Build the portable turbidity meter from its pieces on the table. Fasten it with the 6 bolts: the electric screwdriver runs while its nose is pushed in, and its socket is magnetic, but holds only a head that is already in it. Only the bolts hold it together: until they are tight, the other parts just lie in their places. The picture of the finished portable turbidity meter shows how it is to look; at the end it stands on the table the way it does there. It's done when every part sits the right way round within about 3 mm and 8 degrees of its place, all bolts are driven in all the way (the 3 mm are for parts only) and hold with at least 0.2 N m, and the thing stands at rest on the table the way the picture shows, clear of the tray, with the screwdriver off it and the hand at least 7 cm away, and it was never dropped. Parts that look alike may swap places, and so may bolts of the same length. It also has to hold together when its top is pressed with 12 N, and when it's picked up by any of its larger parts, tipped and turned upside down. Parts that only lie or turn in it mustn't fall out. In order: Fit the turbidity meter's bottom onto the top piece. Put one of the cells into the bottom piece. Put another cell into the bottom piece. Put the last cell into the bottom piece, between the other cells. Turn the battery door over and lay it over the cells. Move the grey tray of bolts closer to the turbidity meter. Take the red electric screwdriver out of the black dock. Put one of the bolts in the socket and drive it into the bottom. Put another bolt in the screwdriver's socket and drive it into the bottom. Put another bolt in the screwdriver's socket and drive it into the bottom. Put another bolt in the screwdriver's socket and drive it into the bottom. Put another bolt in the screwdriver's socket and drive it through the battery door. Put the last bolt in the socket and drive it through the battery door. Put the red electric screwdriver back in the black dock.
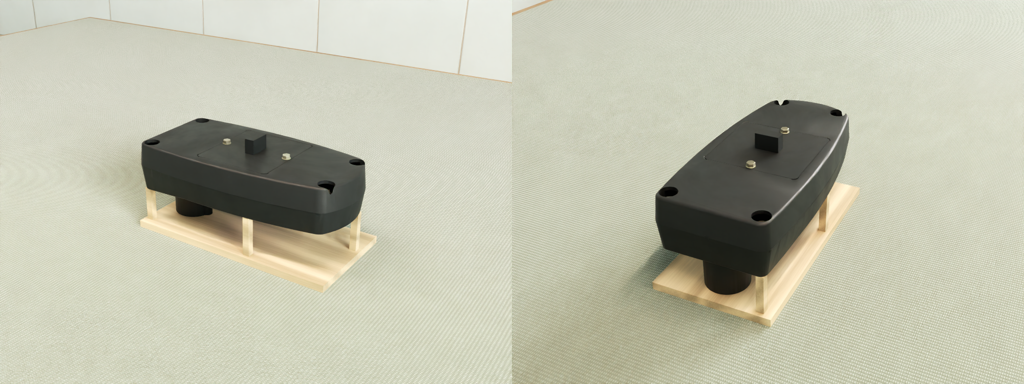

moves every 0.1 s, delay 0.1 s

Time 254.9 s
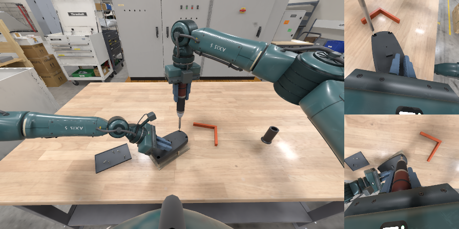C539 R506567354498600502594501533034e565525309 L495605332578562512517498401012e391543295 E500539

L500504500
hold
hold
hold
hold
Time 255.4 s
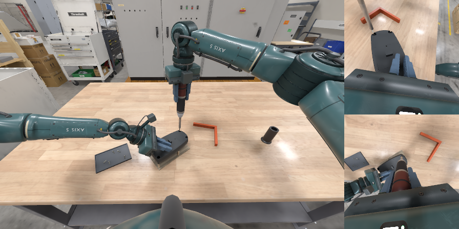C539 R506568354499600502594501533034e564525309 L496607332578561513517499401012e391544295 E500539

R500499500
hold
hold
hold
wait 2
